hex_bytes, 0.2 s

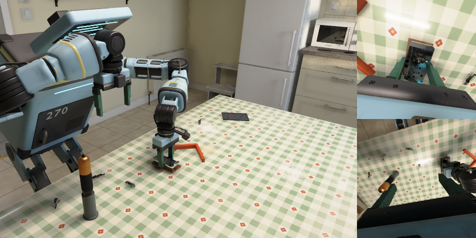R -202 361 880, 0 100 0, 59 0 81, 110. L -34 638 994, 1 100 0, -59 1 -81, 54. Base. Camera 1429, 1 41 91, 100 -3 0

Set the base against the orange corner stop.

8008008008008008000007FE7FB81D80080080099A800800800
